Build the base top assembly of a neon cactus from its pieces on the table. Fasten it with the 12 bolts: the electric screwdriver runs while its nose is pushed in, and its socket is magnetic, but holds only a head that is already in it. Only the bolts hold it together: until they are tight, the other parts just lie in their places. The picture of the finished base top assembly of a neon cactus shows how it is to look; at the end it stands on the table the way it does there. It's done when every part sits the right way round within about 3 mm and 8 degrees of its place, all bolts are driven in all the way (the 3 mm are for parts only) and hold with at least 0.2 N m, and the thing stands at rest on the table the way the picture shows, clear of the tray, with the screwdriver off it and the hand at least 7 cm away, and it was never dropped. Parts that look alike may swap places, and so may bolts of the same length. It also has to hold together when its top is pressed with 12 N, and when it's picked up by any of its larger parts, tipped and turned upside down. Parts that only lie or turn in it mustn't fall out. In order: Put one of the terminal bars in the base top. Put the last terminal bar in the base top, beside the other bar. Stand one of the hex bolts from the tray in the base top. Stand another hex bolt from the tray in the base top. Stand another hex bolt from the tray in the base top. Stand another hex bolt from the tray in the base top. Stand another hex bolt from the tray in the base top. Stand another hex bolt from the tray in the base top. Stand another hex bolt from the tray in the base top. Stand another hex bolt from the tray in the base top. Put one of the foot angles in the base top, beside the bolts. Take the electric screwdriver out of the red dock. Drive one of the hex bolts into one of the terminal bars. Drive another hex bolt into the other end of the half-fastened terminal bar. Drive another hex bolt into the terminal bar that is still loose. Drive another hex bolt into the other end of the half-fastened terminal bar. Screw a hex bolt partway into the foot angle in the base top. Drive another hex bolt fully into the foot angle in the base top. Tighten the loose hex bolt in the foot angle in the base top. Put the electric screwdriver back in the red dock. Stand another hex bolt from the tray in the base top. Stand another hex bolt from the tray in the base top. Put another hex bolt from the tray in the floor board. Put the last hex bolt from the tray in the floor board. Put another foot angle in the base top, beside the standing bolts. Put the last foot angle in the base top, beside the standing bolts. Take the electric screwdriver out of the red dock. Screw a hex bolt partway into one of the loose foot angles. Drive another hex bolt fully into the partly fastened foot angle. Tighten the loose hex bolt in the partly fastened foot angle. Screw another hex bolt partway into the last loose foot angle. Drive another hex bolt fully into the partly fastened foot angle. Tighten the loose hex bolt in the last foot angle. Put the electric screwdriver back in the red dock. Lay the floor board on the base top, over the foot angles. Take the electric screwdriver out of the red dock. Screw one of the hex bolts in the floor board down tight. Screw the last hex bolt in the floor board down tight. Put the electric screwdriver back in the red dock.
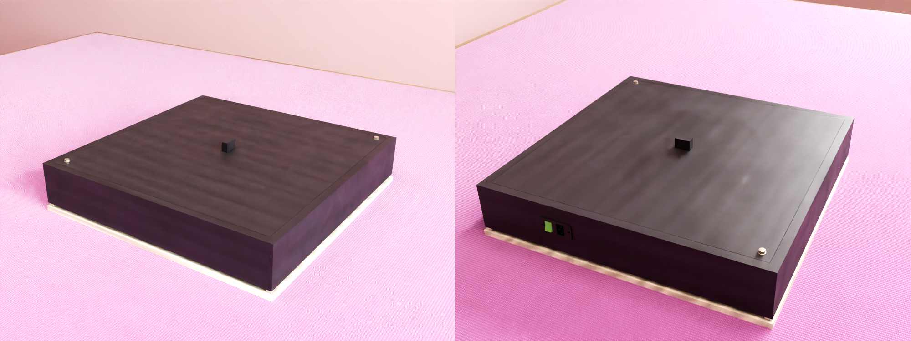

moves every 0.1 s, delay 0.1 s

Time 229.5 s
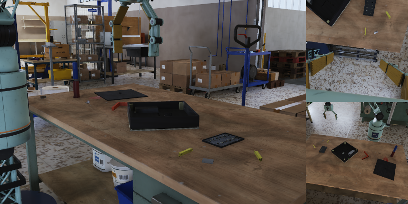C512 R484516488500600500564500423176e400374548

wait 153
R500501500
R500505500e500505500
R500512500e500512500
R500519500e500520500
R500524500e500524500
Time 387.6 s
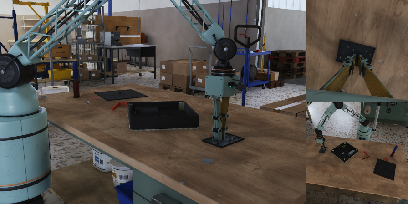C512 R566598539500600500430500429011e480433549

hold
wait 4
R500501500500499500494
R500501500500499500494
R500501500500500500494
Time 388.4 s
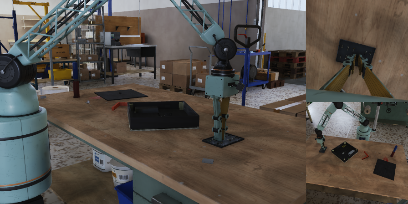C512 R566598539500600500430500428008e480433549

R500501500500500500492
hold
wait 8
R500500500
R500493500
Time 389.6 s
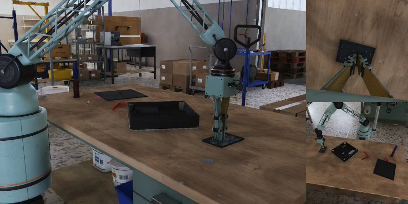C512 R566598539500600500430500428006e480433549

R499484501500501500500
R494473507500502500500
R487470515500504501500
R477476527500507501500
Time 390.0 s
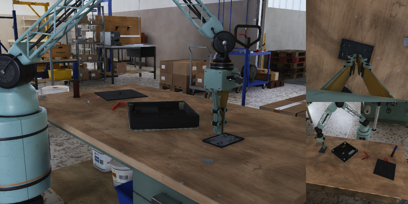C512 R563588542501600500428500431006e474426551

R470485536500510501500
R467490540500511501500
R467490540501511502500
R465491540501511502500
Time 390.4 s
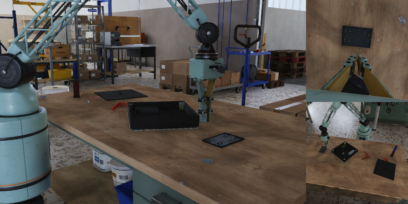C512 R550583559502600499418501443006e464416561

R463491540501511502500
R464491541501511502500
R465492541501510502500
R465493541502510502500
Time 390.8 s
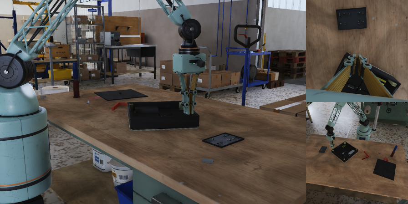C512 R534579576502600498410501457006e453407571

R464492540502511502500
R464492539502511502500
R465492539501511502500
R467499539501511502500
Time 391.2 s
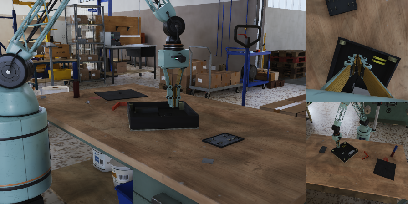C512 R519575593502600498404501473006e443401580

R469509538501510502500
R479523528502507502500
R488531516502504501500
R496530506
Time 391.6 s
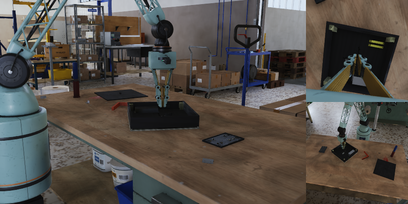C512 R509583605501600498401500484006e443402588

R499521502
R500510500
hold
hold
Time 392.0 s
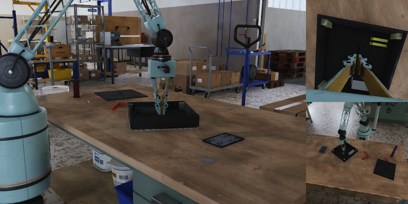C512 R509589606500600500401500484006e447405589

hold
hold
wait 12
R500503500
R500509500
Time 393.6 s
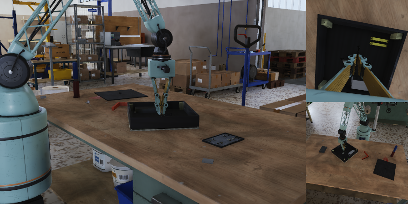C512 R509589606500600500401500484006e447405589

R500512500
R500510500
R500506500
hold
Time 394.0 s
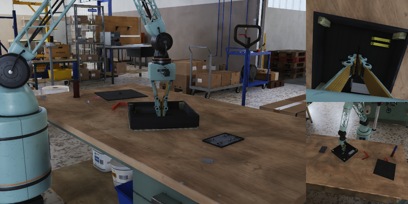C512 R509594606500600499401500484006e450408590

hold
hold
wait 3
R500500500500500500515
R500500500500500500506
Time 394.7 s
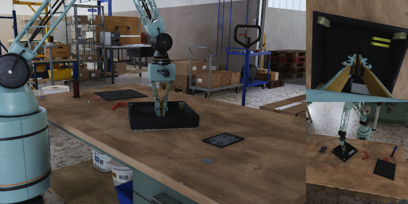C512 R509594606500600500401500484008e450408590

hold
hold
hold
hold
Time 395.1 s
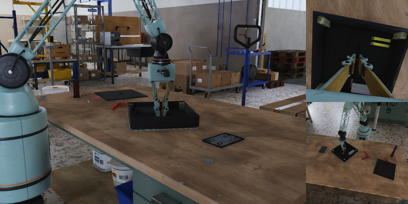C512 R509594606500600500401500484012e450408590

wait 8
R500497500
R501490500
R500480500
R499469501
R502462497
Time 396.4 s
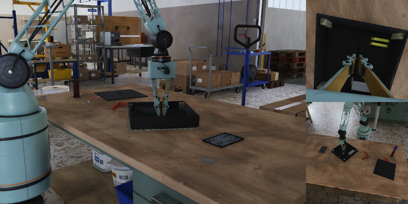C512 R509588606501600500401501484012e444403588

R511462486500498501500
R521472474500496501500
R527489464500494501500
R529503460500493501500
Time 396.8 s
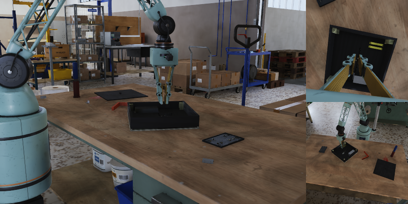C512 R514573598501600500402501480012e441399581

R530511459499493500500
R530512459499493499500
R531511457499494499500
R532510456499494499500
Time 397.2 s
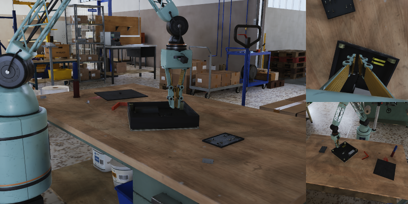C512 R527577581499600501405500469012e451406571

R532510457498493499500
R532511457498493499500
R532512458498493498500
R531512458499493498500
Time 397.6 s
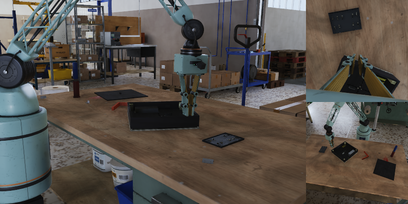C512 R541581563498600501408499460012e461413561

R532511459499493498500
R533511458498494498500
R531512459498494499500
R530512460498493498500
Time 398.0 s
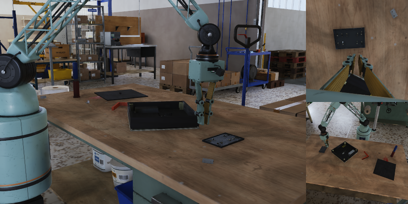C512 R554586545499600501413499451012e470423551

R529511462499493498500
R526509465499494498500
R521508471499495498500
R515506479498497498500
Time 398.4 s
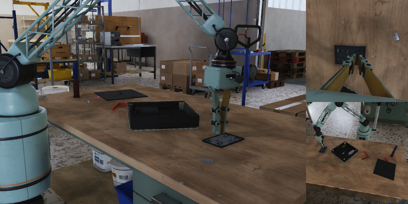C512 R566590530498600501418499443012e477432542

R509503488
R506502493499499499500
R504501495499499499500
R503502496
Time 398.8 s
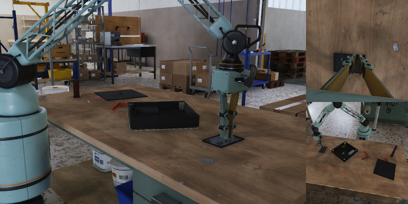C512 R570591524499600500420500441012e479434540

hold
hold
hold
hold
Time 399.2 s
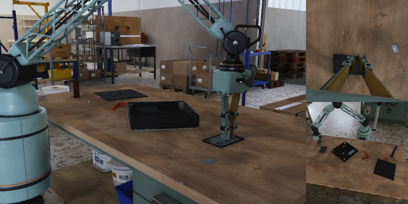C512 R570591524500600500420500441012e479434540

hold
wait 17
R499501501500500500503
R497502504498503502500
R495504507497506505500
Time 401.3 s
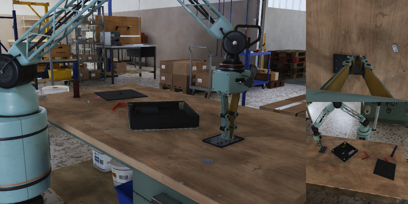C512 R570592524499600499419498442016e479434541

R492506511495509508494
R491507513494510508500
R492507512495509507500
R494507508497507506506
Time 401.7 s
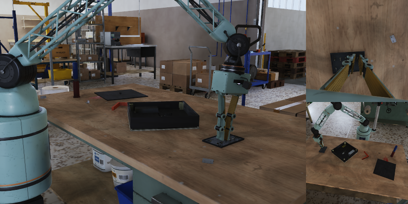C512 R566594529488599493412486454010e483439547

R497509505499504504500
R498510501
R499508500
R500505500
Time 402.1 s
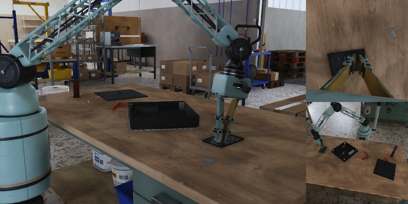C512 R565598530484598492411483457010e486442548

hold
R500504500
hold
hold
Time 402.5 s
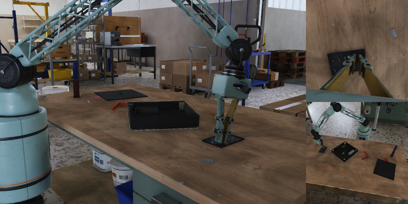C512 R566598531485599492411483457010e486442548

hold
hold
R499504500500500500490
hold
hold
